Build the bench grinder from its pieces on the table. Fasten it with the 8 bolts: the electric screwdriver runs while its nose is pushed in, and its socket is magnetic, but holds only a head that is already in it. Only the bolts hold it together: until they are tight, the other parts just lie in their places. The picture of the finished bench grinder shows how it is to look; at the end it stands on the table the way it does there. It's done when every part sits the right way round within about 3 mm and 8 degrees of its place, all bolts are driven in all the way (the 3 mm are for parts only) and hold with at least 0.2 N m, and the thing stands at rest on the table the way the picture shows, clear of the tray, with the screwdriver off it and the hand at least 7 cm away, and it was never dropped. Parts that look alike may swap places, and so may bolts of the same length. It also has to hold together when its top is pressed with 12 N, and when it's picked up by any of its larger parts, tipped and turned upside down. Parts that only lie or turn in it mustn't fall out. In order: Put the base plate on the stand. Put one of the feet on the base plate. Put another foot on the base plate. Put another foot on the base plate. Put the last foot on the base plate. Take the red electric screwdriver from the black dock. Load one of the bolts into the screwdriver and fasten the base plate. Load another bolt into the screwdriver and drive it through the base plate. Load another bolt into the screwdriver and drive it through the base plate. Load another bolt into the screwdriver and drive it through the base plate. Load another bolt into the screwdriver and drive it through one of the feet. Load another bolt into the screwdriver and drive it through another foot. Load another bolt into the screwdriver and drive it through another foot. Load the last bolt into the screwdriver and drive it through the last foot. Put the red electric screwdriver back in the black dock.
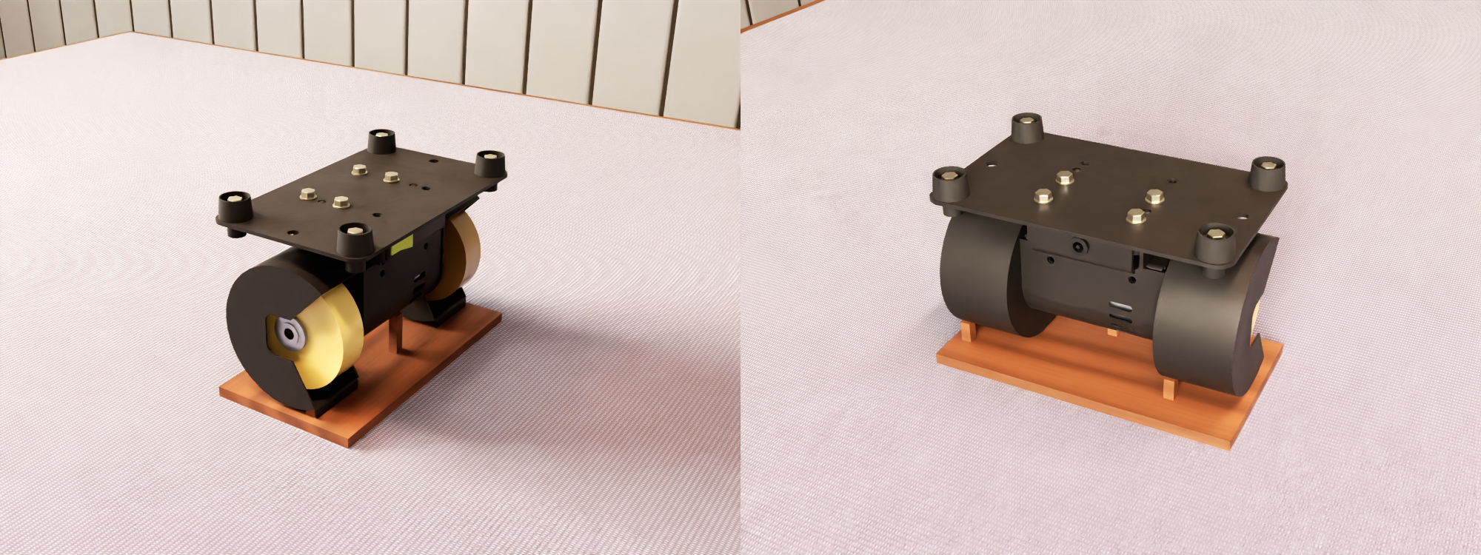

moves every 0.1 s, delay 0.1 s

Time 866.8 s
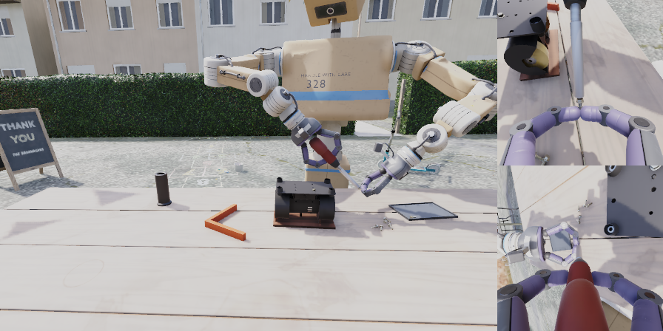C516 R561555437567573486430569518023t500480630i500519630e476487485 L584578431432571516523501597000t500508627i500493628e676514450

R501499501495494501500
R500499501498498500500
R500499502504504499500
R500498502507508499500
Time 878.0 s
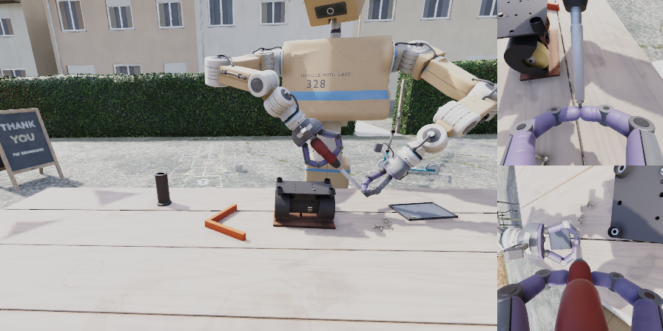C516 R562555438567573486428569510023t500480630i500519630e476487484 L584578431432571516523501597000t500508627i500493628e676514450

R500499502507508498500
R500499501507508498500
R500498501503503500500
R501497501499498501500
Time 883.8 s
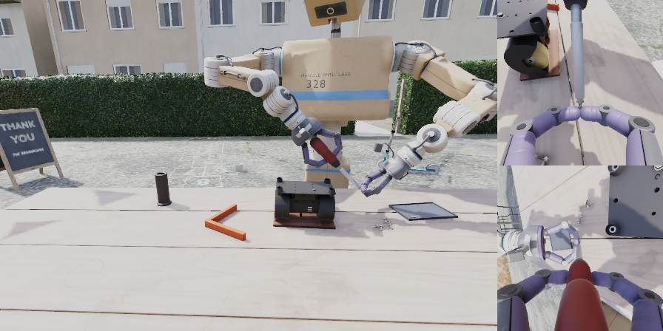C516 R562554438567573486429569516023t500480630i500519630e476488485 L584578431432571516523501597000t500508627i500493628e676514450

R500499501492491502500
R500498501491490503500
R500498502491491503500
R500499501492493502500
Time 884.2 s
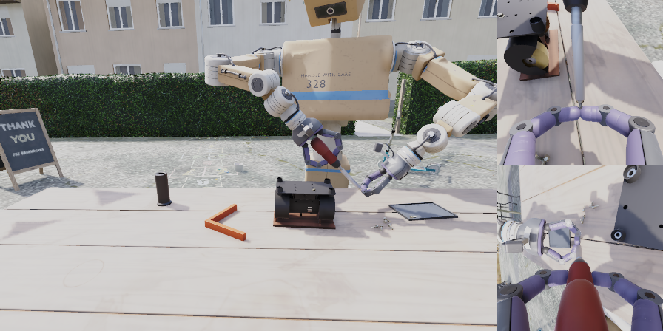C516 R562555438566573486426567497023t500480630i500519630e476486484 L584578431432571516523501597000t500508627i500493628e676514450

Li500516486
R500498500503503499500
R500498501508508498500
R500498502509509498500
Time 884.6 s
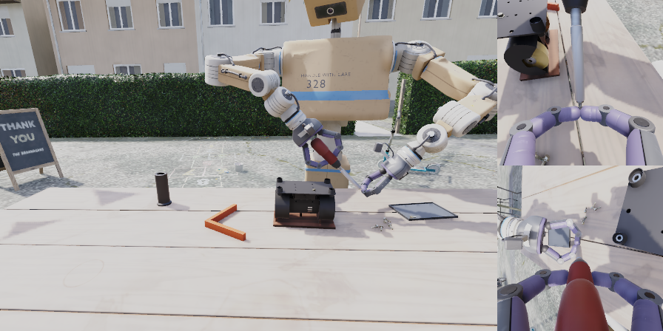C516 R562555437567573486426567501023t500480630i500519630e476487484 L584578431432571516523501597000t500508627i500493628e676514450

R499498502509510498500
R499498502509510498500
R500498502509509498500
R500498501510510497500
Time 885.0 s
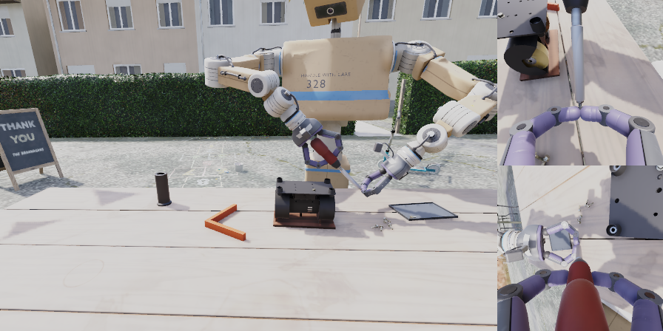C516 R562555438567573486430568521023t500480630i500519630e476488485 L583578431432571516523501597000t500508627i500493628e676514450

R500498500509510497500
R500498500509509498500
R500498502508508499500
R500498502504505499500
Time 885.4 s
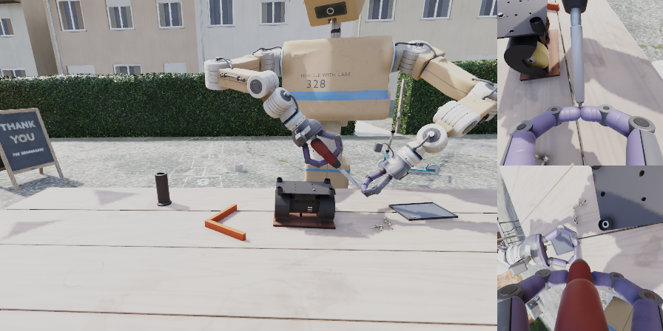C516 R562555438568572487437567539023t500480630i500519630e476490485 L584578431432571516523501597000t500508627i500493628e676514450

R500498502
hold
hold
hold
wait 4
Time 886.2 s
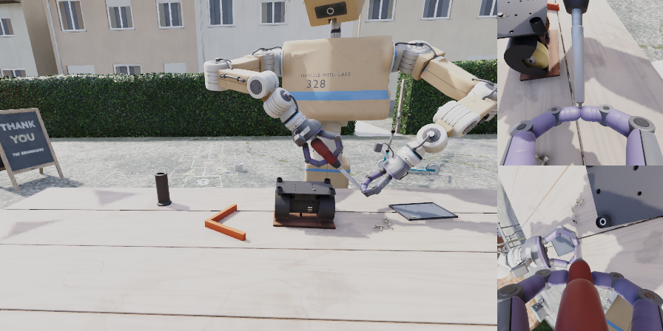C516 R563555438568572486438567541023t500480630i500519630e476490485 L583578431432571516523501597000t500508627i500493628e676514450

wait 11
R500498501
R501499501
R501499501498498501500
R500499500498497501500
R500499500502502499500
R499499501505506498500
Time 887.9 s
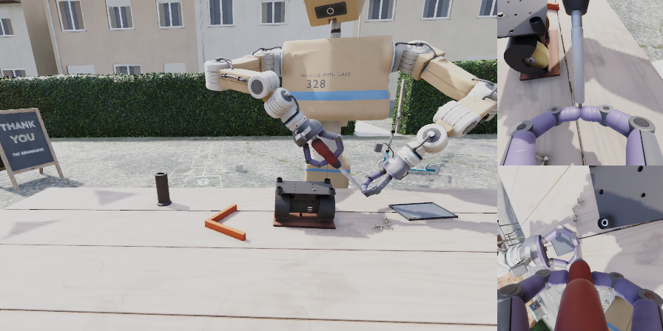C516 R563555437568572487437567539023t500480630i500519630e476490485 L584578431432571516523501597000t500508627i500493628e676514450

R499498502
R498497502500500501500
R498496501498498501500
R498496501498498501500 L500499501
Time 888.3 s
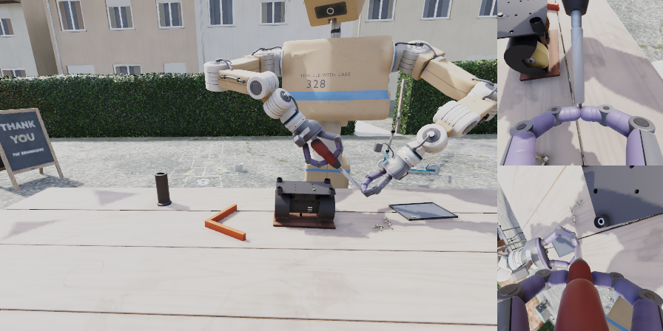C516 R562555437568572486439566543023t500480630i500519630e476490485 L583578431432571516523501597000t500508627i500493628e676514450

hold
R499497501499499500500
hold
hold
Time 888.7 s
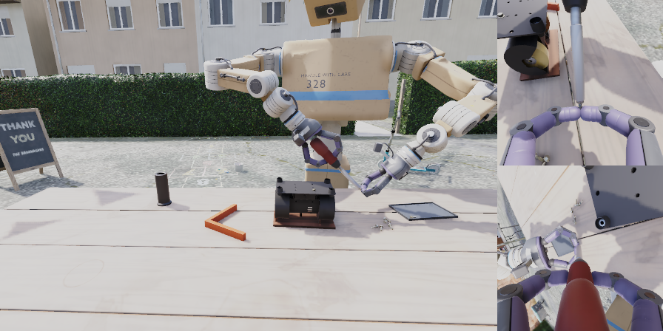C516 R562555437568572486438567541023t500480630i500519630e476490485 L583578431432571516523501597000t500508627i500493628e676514450

hold
hold
hold
R500498502
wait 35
R499497501
hold
hold
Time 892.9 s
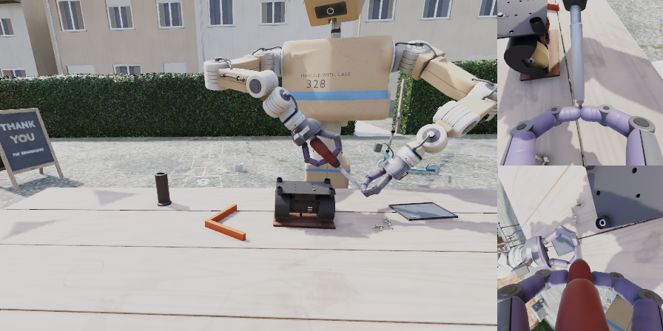C516 R562554437568572486438567541023t500480630i500519630e475490485 L583578431432571516523501597000t500508627i500493628e676514450

R500498502
hold
R501499501
hold
R501499501499499500500
R500499502496496501500
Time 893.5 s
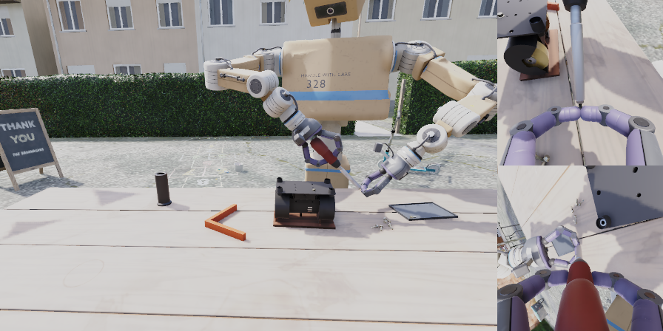C516 R562554437568572486438567540023t500480630i500519630e476490485 L583578431432571516523501597000t500508627i500493628e676514450

R500499502492492502500
R500499502490491502500 Lt500490497i500518486
R501498502490490502500
R500498501491490502500
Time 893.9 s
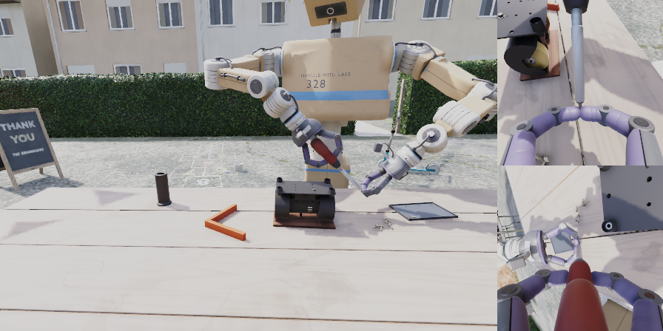C516 R562555438568572486431569523023t500480630i500519630e476489485 L583578431432571516523501597000t500507628i500493628e676514450

R500497501491490502500 Lt500493496i500517486
R501497501490491502500 Li500517486
R500498502490491502500 Li500518486
R499499502490490502500 Lt500492496i500518485
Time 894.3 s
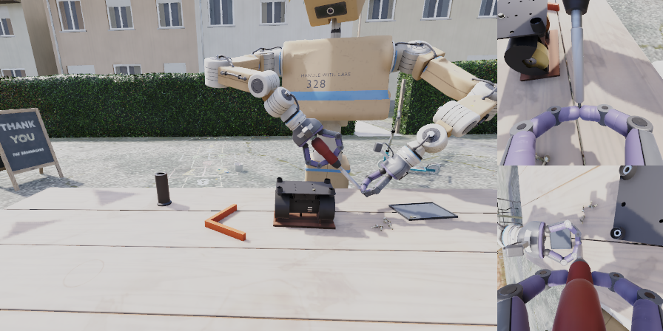C516 R563555438567573485427568502023t500480630i500519630e476488485 L583578431432571516523501597000t500507628i500493629e676514450

R499499502491490502500 Lt500492495i500519484
R499498501491490502500 Lt500491495
R499497500490491502500 Li500520483
R499497500490491502500 Li500519484
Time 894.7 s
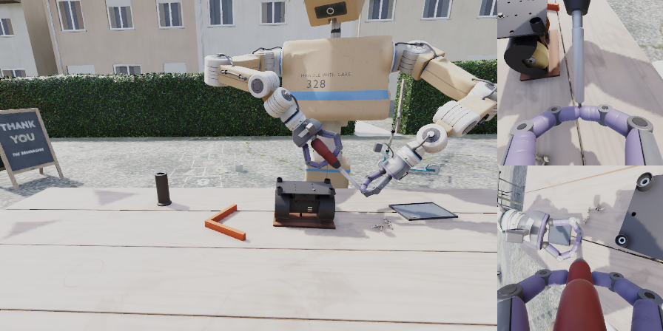C516 R562555437567573485426564482023t500480630i500519630e476486484 L583578431432571516523501597000t500507628i500493629e676514450

R499497501490490502500 Lt500493496i500517486
R500498501490490502500e502493497 Lt500492496
R500498501491491502500 Lt500492495i500518485e499497497
R500497501491491502500 Lt500491495i500519484
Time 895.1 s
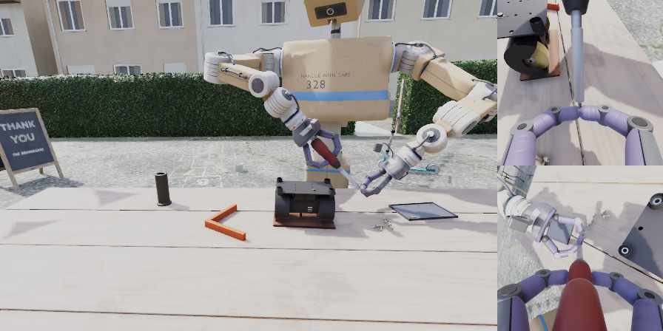C516 R562555437567573484428558462023t500480630i500519630e476484484 L583578431432571516523501597000t500507628i500493629e676514449

R500497501490490503500
R500498501490490502500 Lt500490494i500520483
R500498501491491502500
R499498502495495501500 Lt500492495i500518485
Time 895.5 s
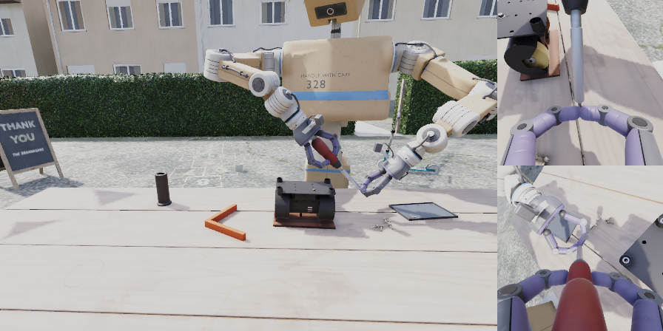C516 R562555437566573483432548444023t500480630i500519630e476482483 L583578431432571516523501597000t500507628i500493629e676513449

R499497502 Lt500492496i500517486
R499497502 Lt500492495i500518485
Lt500491495i500519484
Rt500514492
Lt500490494
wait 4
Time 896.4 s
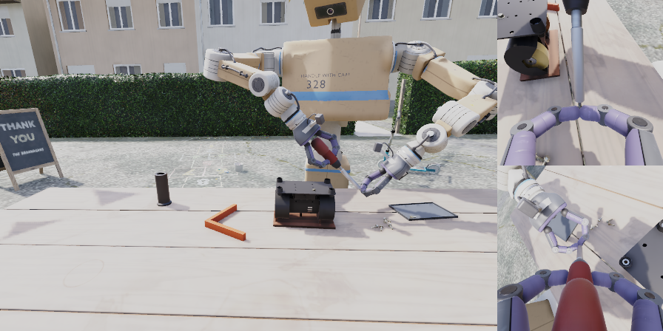C516 R562555437566573483433548443023t500480630i500519630e476482484 L583578431432571516523501597000t500507628i500493629e676513449

hold
R500498501
R500499501
hold
R500498502
hold
Lt500494497i500514490
Lt500499499i500504498
Lt500502500i500499500
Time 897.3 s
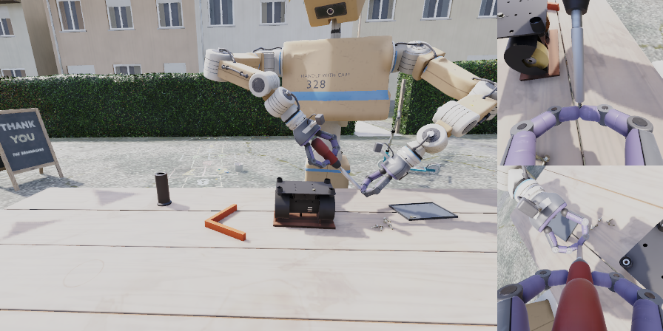C516 R562555437566573483433548443023t500480630i500519630e476482483 L583578431432571516523501597000t500507628i500493629e676513449

Lt500504500i500496500
Lt500505500i500495500
hold
Li500497500
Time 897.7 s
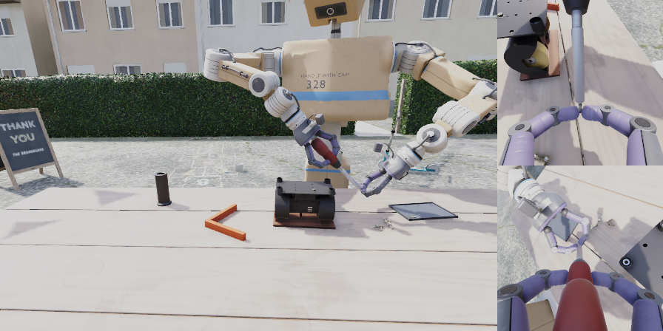C516 R562555437566573483433548443023t500480630i500519630e476482483 L583578431432571516523501597005t500511628i500490629e676513449

Lt500502501i500498501
Li500498501
Lt500502501i500498501
Li500498501
hold
L500499501
hold
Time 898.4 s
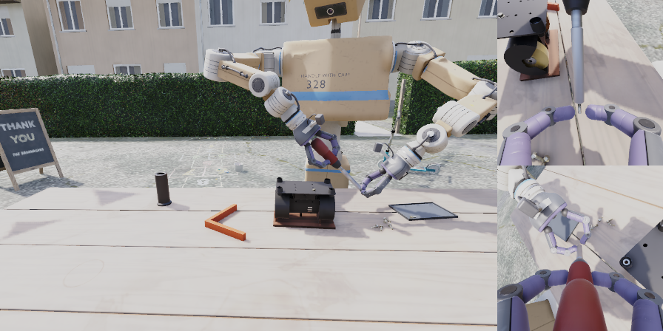C516 R562555437566573483433548443023t500480630i500519630e476482484 L583578431432571516523501597012t500515629i500486630e676513449

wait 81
Ri500478488
hold
hold
Ri500478487
hold
hold
hold
hold
hold
hold
hold
hold
hold
hold
hold
hold
hold
hold
hold
hold
hold
hold
hold
hold
hold
hold
hold
hold
hold
hold
hold
hold
hold
hold
hold
hold
hold
hold
hold
hold
R499497501
R497496502
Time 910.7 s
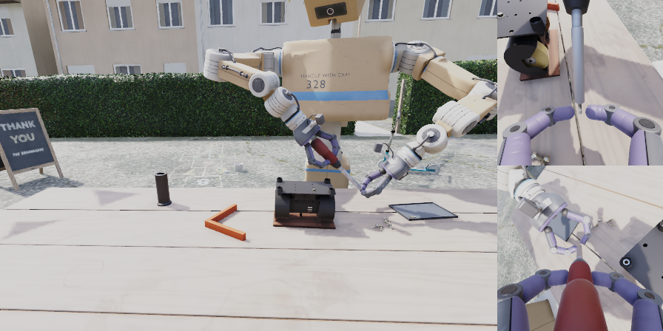C516 R562555437566573483433548443023t500480630i500519630e476482484 L583578431432571516523501597012t500515629i500486630e676513449

R494492503
R491489503
R489487503
R489487503
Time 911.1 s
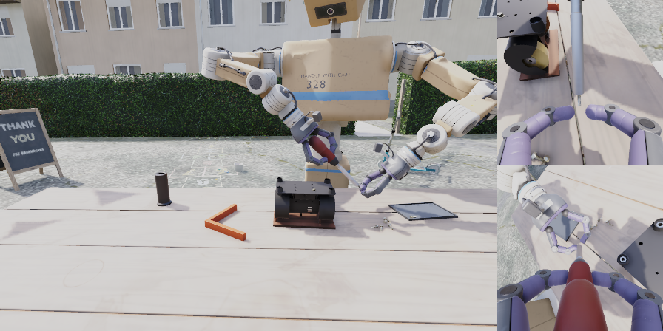C516 R559552438566573483433548443023t500480630i500519630e473480486 L583578431432571516523501597012t500515629i500486630e676513449

R492490503
R495493503
R498496502
hold
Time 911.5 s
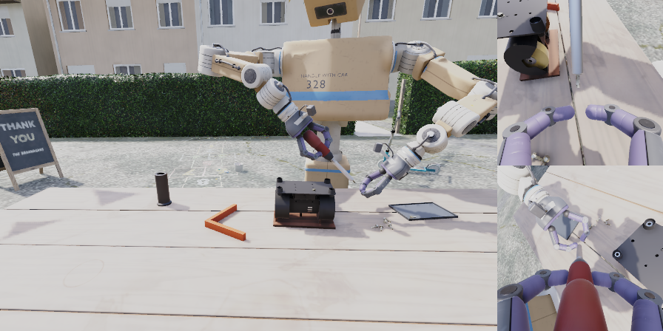C516 R556549439566573483433548443023t500480630i500519630e471478487 L583578431432571516523501597012t500515629i500486630e676513449

hold
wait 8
B500500501
B500500510
B500500526
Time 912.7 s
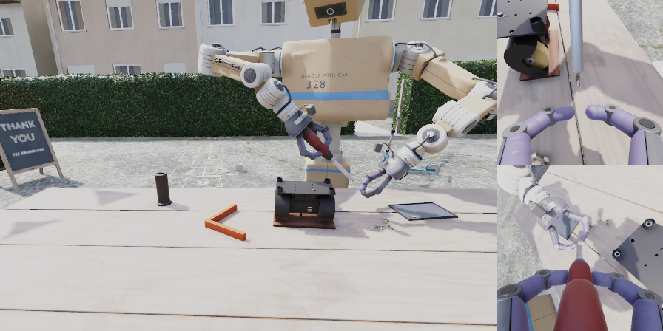C516 R557549438567573484433548443023t500480630i500519630e472478486 L584578431432571515523501597012t500515629i500486630e677513450

B500500541
B500500550
B500500548
B500500537
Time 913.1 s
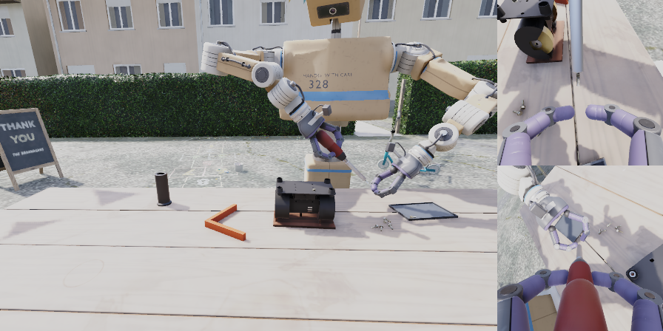C516 R569549435568573492441548435023t500480630i500519630e479478471 L597578431430571506510501599012t500515629i500486630e687513463

B500500520
hold
hold
hold
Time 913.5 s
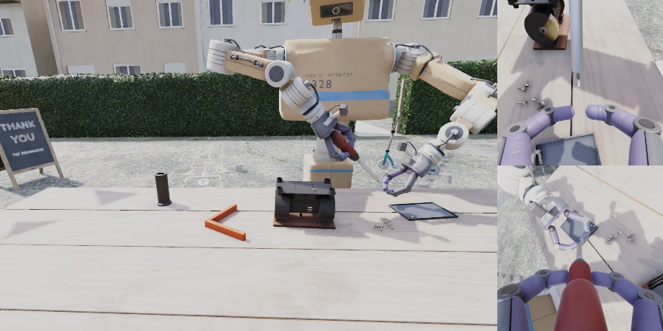C516 R574549434568573496445548432023t500480630i500519630e481478467 L602578432430571503505501600012t500515629i500486630e689513467

hold
hold
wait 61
Lt500499500
R497495500500501501500 L501498500500500498500i500501500
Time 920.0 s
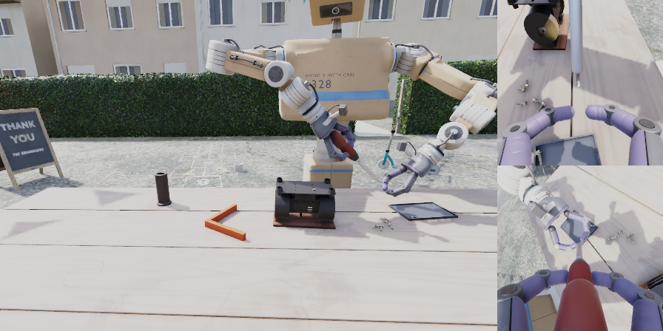C516 R574549434568573496445548432023t500480630i500519630e481478467 L602578432430571503505501600012t500515629i500486630e689513467

R494490499500501503500 L503498497500501496500i500500501
R491482498501502507500 L506497494499501492500t500498500i500503499
R488475496502503510500 L508497492499502488500t500496498i500507496
R483469494502504512500 L510496489498502485500t500494497i500510494
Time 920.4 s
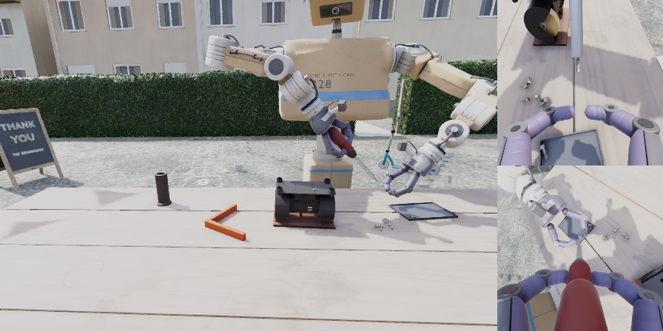C516 R571544433563578495440545434023t500480630i500519630e482471467 L604578430436577503507502600009t500513629i500487630e687510463

R476464491503505515500 L511497487498502482500t500501501i500499501
R473464490503505516500 L511499487499503481500
R472466489503506516500 L511500487499503480500
R470469488503506517500 L511500487498503480500
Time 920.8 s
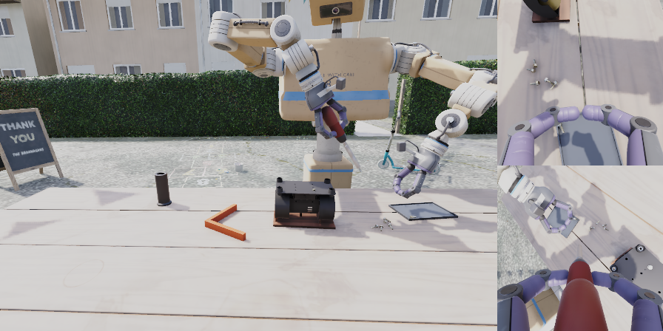C516 R560530429545589494427533441023t500480630i500519630e486455468 L609578424458591503511502599007t500512630i500489630e676502455

R468472487503505517500 L511501488498503481500
R467480486503505517500 L510504489498502481500
R466488486503506517500 L508507490498502482500
R467498486503506516500 L506509492498502485500
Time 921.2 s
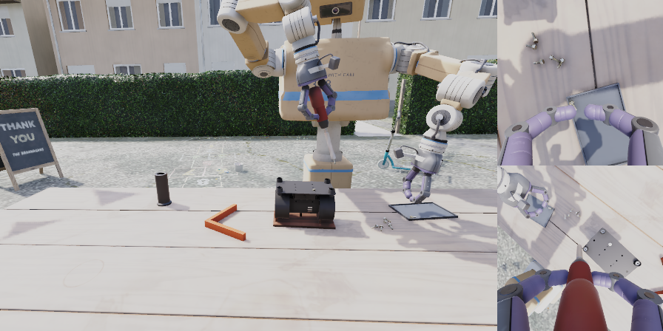C516 R545521423522598496416517448023t500480630i500519630e497444469 L614581418485599502515501599009t500513630i500488630e660496451

R471507487503505516500e534496494 L505511495499502488500
R477515491502504514500e531500494 L503509498499501493500
R483519494501504511500 L501506500499500497500
R491520498500502507500
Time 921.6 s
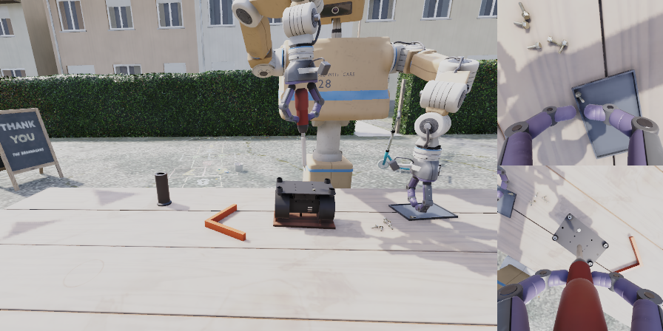C516 R532526418501600500411501455023t500480630i500519630e507444466 L616585415499600500517500598009t500513630i500488630e650496451

R496517501500501504500
R499511503500501502500
R500505503
R501501503
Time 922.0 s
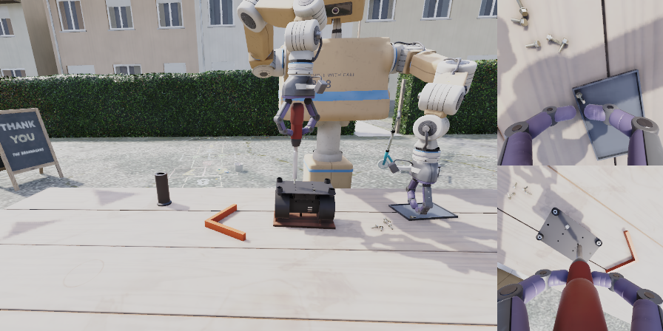C516 R530533418496600501410497457023t500480630i500519630e508447465 L616586415500600500517500598009t500513630i500488630e650497451

L501499502
Ri500479488
hold
hold
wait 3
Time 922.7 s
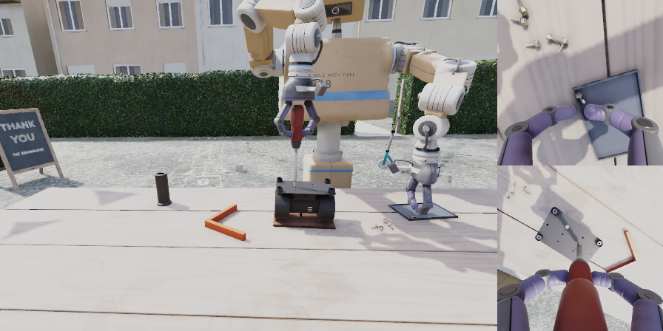C516 R531533418496600501410497457023t500480630i500519630e508447465 L616586415500600500517500598009t500513630i500488630e650497451

hold
hold
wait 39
R501499503
R502500504
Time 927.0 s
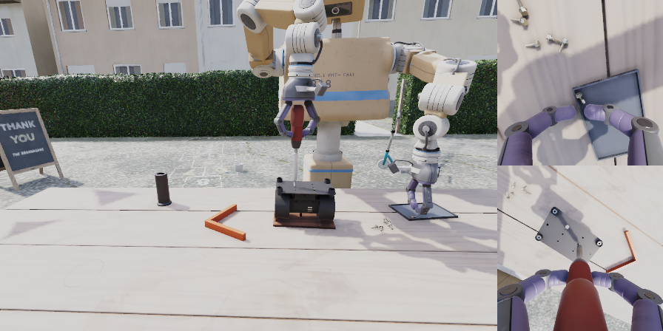C516 R531533418496600501410497457023t500480630i500519630e508447465 L616586415500600500517500598009t500513630i500488630e650497451

R502501504
hold
R501500502
R501501501
